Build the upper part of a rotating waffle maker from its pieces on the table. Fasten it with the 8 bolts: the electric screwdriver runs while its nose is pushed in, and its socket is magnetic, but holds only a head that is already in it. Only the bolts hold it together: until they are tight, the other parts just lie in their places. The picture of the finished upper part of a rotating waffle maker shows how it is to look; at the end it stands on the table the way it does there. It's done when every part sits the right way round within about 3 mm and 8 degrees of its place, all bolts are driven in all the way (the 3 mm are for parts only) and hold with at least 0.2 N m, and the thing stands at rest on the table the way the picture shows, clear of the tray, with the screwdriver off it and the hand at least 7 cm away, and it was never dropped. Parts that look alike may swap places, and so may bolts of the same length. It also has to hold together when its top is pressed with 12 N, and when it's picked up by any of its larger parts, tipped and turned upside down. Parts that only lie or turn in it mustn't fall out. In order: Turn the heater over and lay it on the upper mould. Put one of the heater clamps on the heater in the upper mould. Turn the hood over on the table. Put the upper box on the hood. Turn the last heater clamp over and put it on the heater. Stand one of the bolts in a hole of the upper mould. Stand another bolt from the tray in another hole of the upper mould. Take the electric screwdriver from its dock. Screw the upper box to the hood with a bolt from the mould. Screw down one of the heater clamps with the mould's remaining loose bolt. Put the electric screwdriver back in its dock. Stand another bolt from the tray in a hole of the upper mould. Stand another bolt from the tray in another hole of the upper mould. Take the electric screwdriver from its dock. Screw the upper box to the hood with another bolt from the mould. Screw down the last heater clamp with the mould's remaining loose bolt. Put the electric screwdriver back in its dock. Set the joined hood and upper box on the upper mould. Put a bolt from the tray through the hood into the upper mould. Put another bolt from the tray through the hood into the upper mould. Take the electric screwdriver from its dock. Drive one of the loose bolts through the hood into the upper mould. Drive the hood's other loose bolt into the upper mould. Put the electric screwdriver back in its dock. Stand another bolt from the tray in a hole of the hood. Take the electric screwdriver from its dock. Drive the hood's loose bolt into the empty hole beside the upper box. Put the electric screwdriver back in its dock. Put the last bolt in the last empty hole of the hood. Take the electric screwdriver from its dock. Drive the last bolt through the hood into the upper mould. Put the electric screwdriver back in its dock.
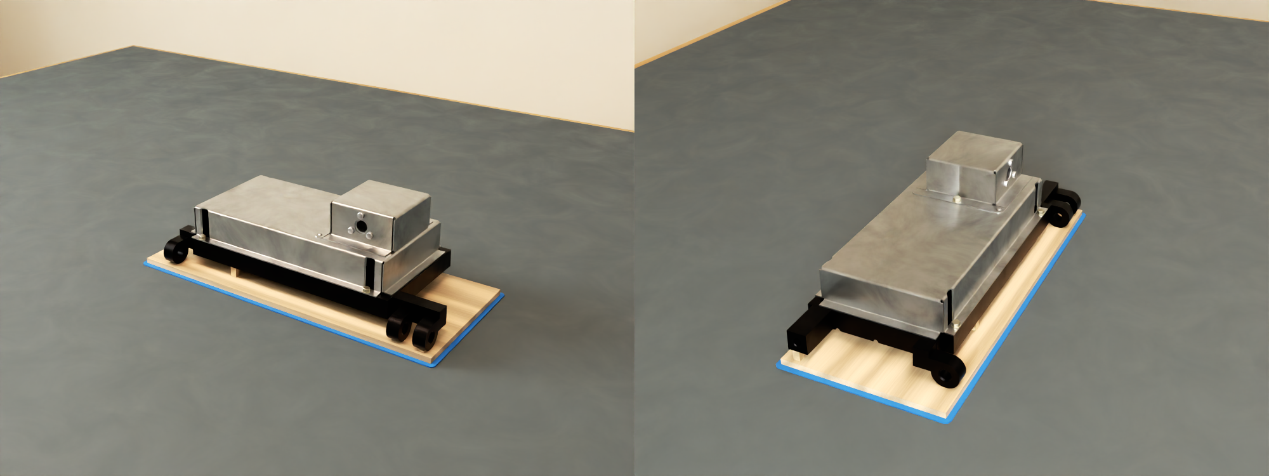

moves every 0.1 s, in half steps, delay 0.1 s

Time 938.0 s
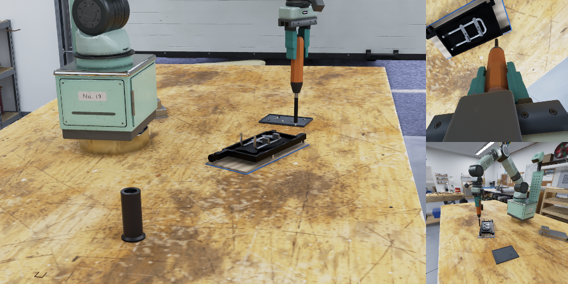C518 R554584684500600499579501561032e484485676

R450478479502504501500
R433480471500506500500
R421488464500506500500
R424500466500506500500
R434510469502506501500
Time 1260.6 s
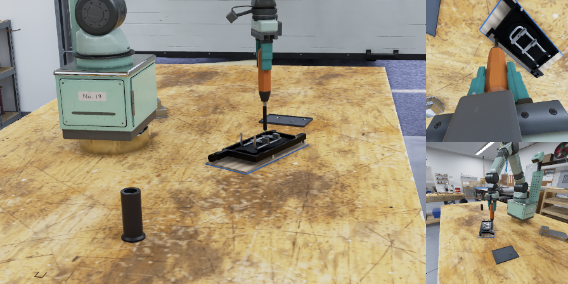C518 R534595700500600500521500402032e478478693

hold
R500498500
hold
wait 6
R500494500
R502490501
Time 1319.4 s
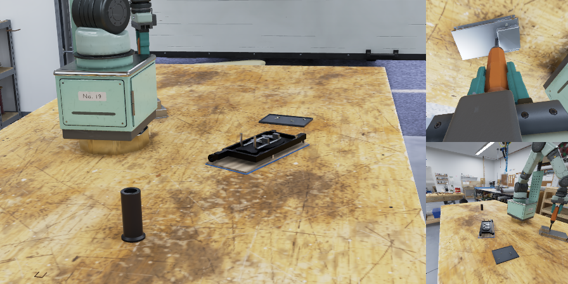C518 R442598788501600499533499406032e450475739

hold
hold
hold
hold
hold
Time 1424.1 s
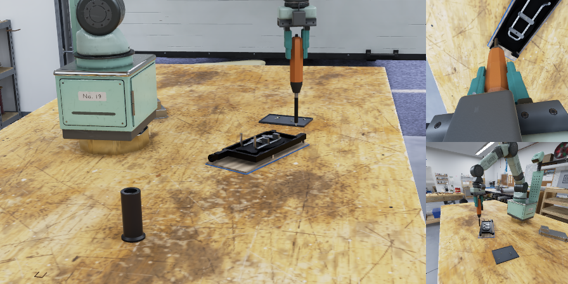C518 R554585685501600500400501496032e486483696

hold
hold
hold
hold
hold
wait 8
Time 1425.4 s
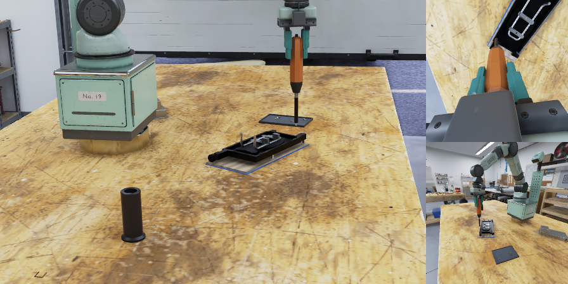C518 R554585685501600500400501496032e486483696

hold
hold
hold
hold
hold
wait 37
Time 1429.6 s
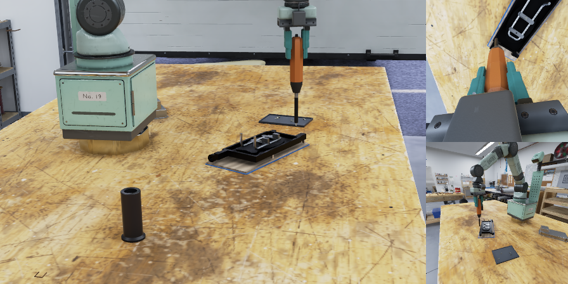C518 R554585685501600500400501496032e486483696

hold
hold
hold
hold
hold
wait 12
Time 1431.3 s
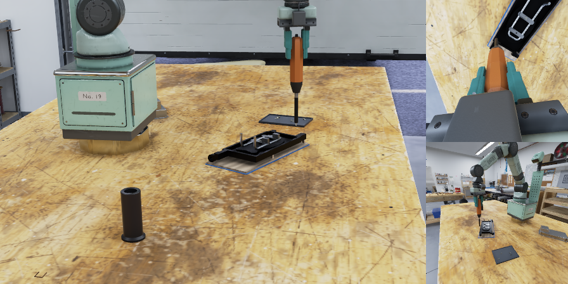C518 R554585685501600500400501496032e486483696

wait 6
R497496500500498500500
R494492501500496500500
R490488500500490500500
R481484498500480500500
R471482497500472500500
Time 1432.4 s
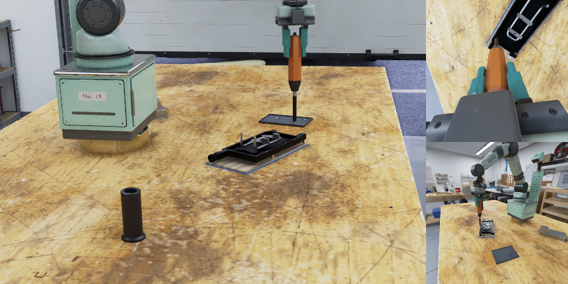C518 R552584685501600500401501488032e483481695

R464486499502466501500
R460490498502462501500
R458496497500462503500
R462500499499464502500
R466504498500468500500
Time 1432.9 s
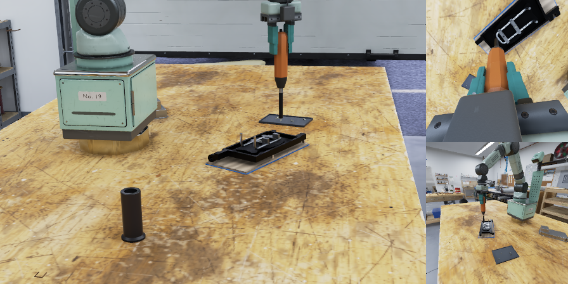C518 R542582684500600500410500457032e476476693

R472508500500474500500
R480508499500482500500
R488506498502490501500
R496502499
hold
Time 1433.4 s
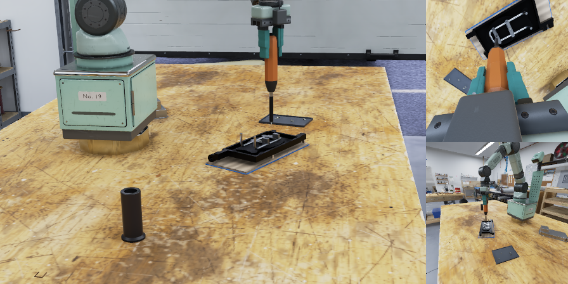C518 R537584684500600501417500444032e474475691

hold
hold
hold
hold
hold
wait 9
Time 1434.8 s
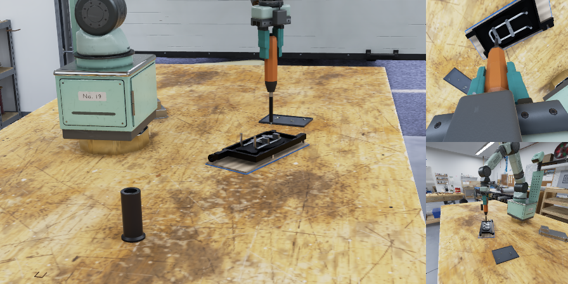C518 R537584684500600501417500444032e474475691

hold
hold
hold
hold
hold
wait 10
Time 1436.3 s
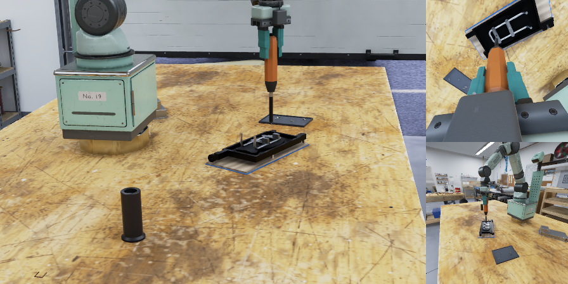C518 R537584684500600501417500444032e474475691

hold
hold
hold
hold
hold
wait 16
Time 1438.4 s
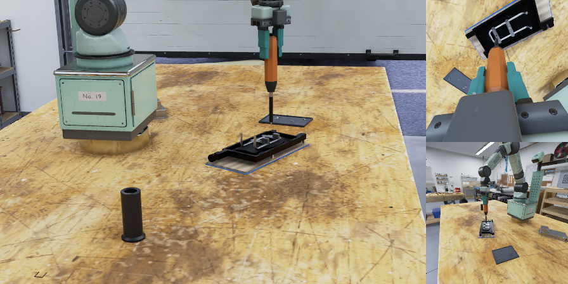C518 R537584684500600501417500444032e474475691

hold
hold
hold
hold
hold
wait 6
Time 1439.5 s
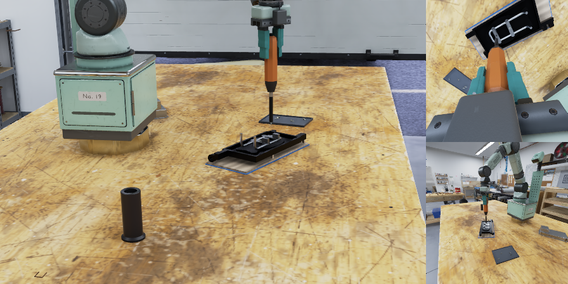C518 R537584684500600501417500444032e474475691

hold
hold
hold
hold
hold
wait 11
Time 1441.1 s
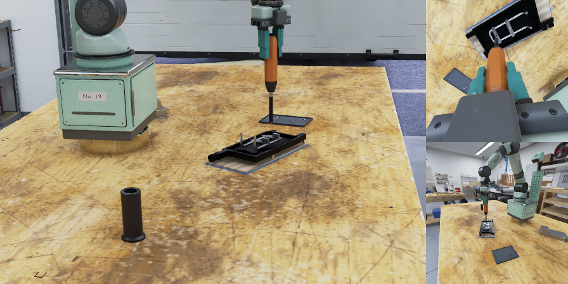C518 R537584684500600501417500444032e474475691

hold
hold
hold
hold
hold
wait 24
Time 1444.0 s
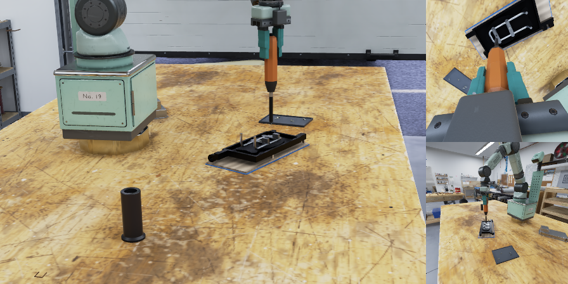C518 R537584684500600501417500444032e474475691

hold
R500502500
R498508499
R498518499498500499500
R500528497
R500530500
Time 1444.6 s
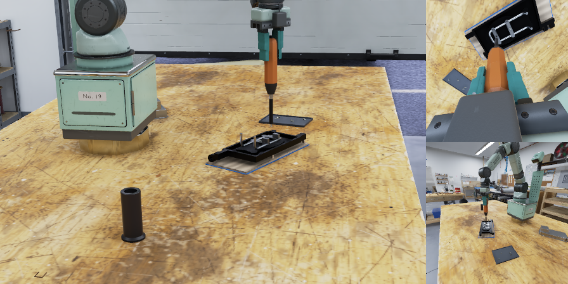C518 R537588684501600500417500444032e476476691

R497524500
R499514502
hold
hold
hold
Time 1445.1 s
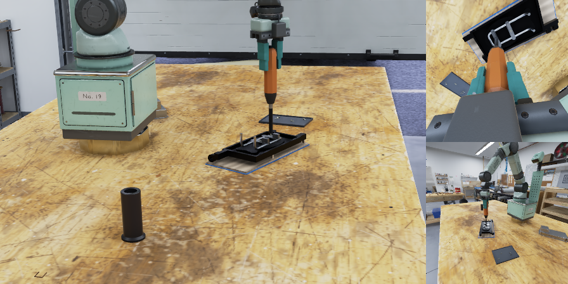C518 R537592684500600500417500444032e478477691

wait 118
R500500500
R500502500
R499504502
R500504500
R500504500
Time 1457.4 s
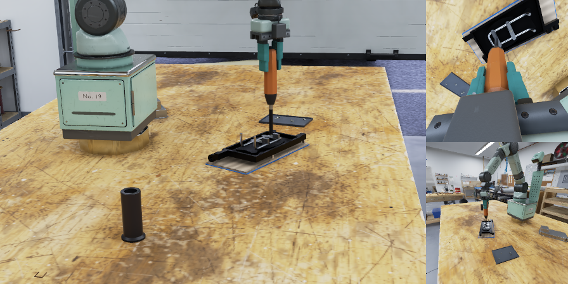C518 R537593684500600500417500444032e479478691

R500504500
R499504502
R500504500
R500498500
hold
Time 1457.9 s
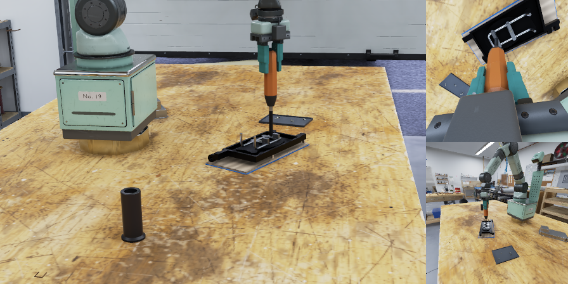C518 R537594684500600500417500444032e479478691

hold
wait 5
R497498500
R497500500
R497500500502500501500
hold
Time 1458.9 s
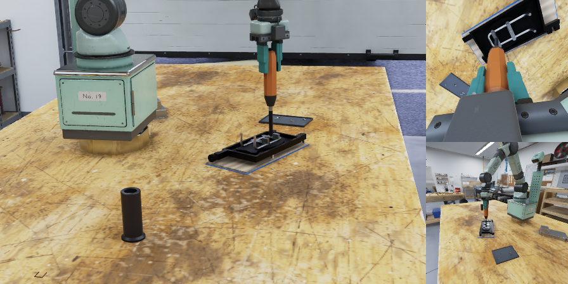C518 R537594684501600500417501444032e479478691

hold
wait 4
R502502501
R504504501
R503508500
R500510500
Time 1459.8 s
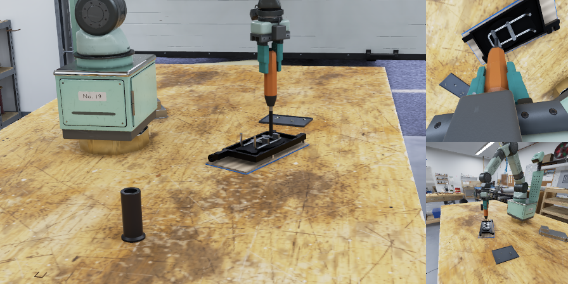C518 R537594684500600500417500444032e480479691

R500510500
hold
R500508500
hold
hold
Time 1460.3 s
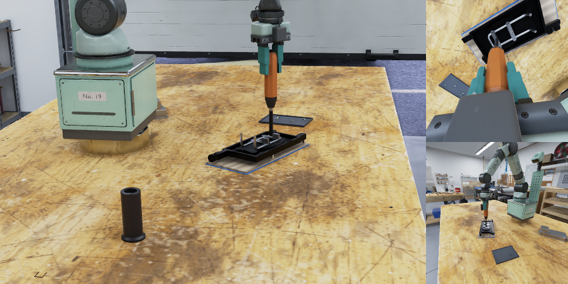C518 R537595684500600500417500444032e480479691

hold
hold
hold
R500508500
hold
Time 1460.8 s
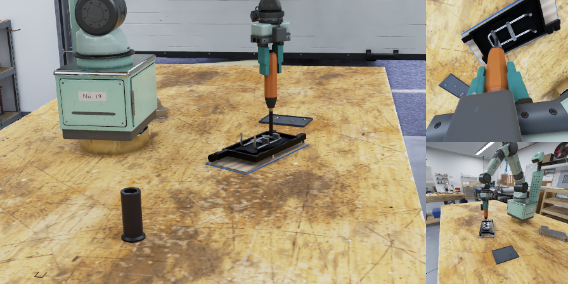C518 R537595684500600500417500444032e480479691

R500508500
hold
hold
hold
R499508502
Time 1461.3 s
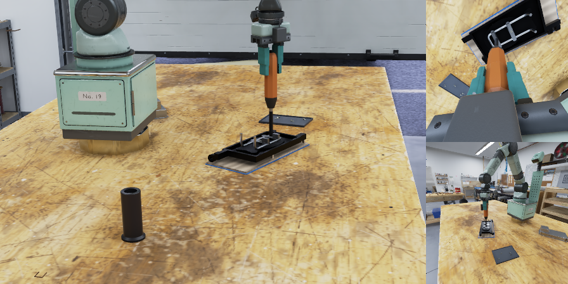C518 R537595684500600500417500444032e480479691

hold
hold
hold
hold
hold
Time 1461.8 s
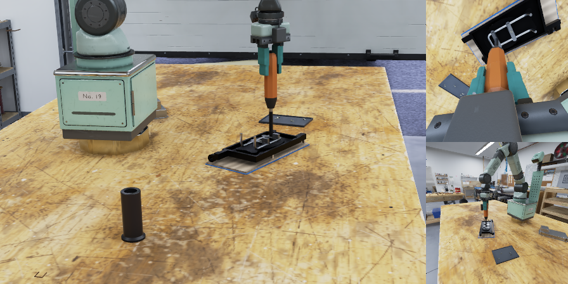C518 R537596684500600500417500444032e480479691

R498508499
hold
hold
hold
hold
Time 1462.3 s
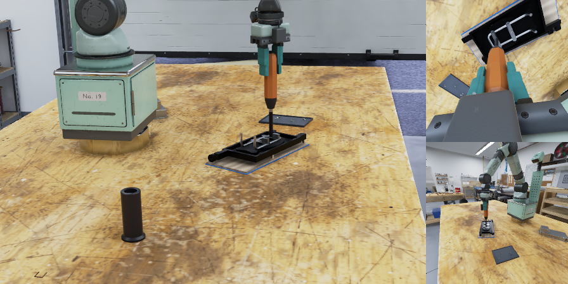C518 R537596684500600500417500444032e480479691

hold
hold
hold
hold
hold
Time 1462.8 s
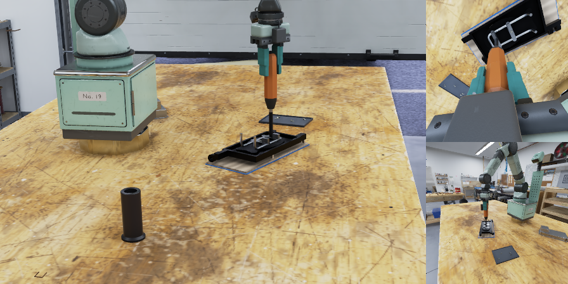C518 R537596684500600500417500444032e480479691

hold
hold
hold
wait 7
R500502500
R500494500
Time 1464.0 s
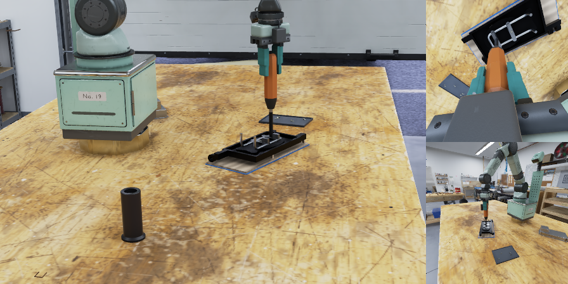C518 R537595684500600500417500444032e480479691

R500488500
R500484500
R500468500
R500456500
R503456500
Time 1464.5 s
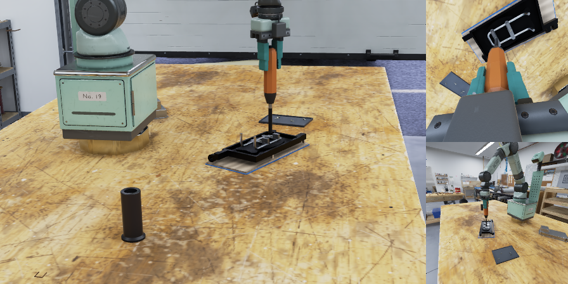C518 R537590684500600501417500444032e477477691

R501464498
R501476498
hold
hold
hold
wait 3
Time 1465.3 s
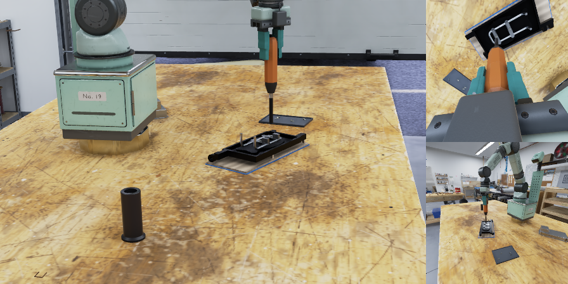C518 R537585684500600501417500444032e474475691

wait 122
R498492493500502500500
R497484482500506500500
R493474458500512500500
R487464437498516499500
R478462417498522499500
R472466407500524500500
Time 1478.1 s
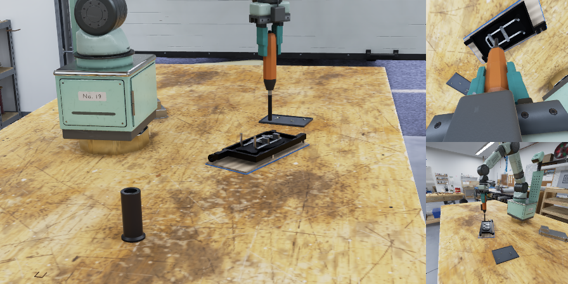C518 R534578671500600500411500454032e470473688

R469470402500526500500
R466472402500524500500
R464474403500524500500
R461478406500526500500
R458482406500526500500
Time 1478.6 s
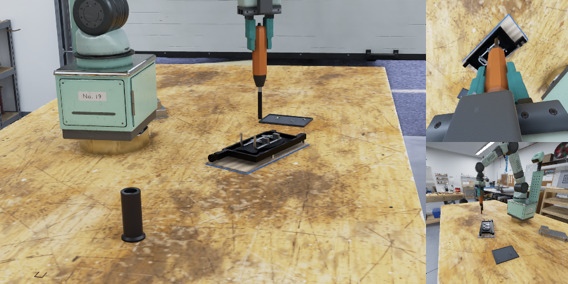C518 R525572646500600501403501476032e464471681

R458484406500526500500
R455484406499526502500
R451486403499524502500
R451488403498524499500
R451488405500526500500
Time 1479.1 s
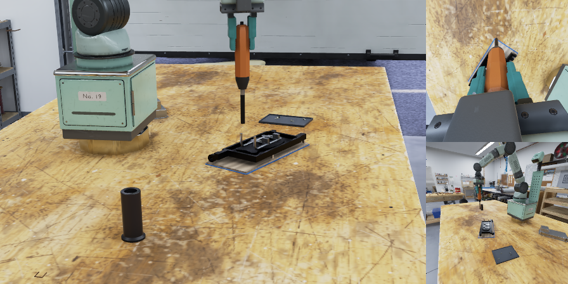C518 R514569624500600500400500496032e462472673

R447488407500526500500
R445490406500524500500
R443492406498524499500
R442496403499526502500
R441496405499526502500
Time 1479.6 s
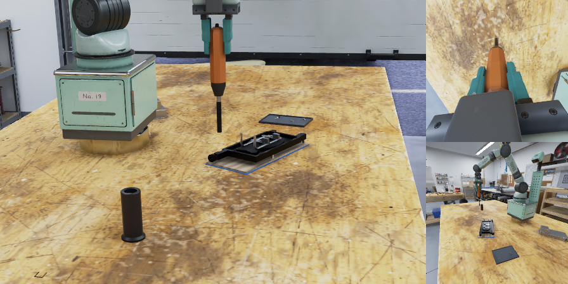C518 R499567599501600500402501519032e462476662

R443494409500524500500
R440494409498524499500
R439494411500526500500
R436498411500526500500
R435500413500526500500
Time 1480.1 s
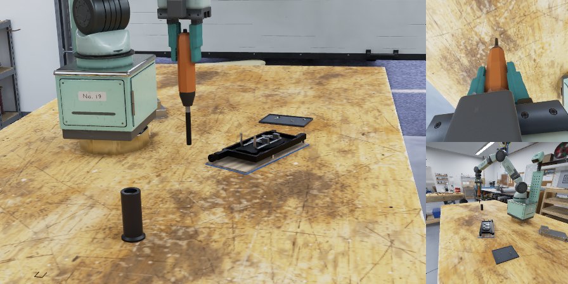C518 R483566575500600501409500541032e461483648

R432504419497526500500
R430506422499526502500
R435512431500522500500
R436518439500520500500
R447520457498516499500
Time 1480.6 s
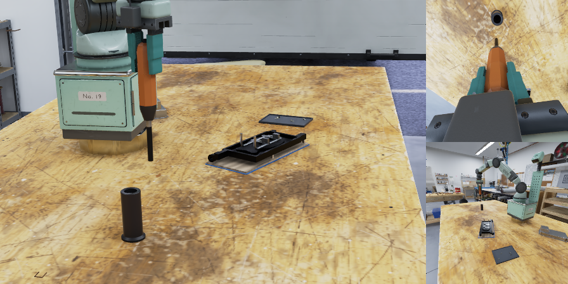C518 R465568555500600501420500560032e456494633

R465516476499510502500
R484508492
R494502498500502500500
hold
hold
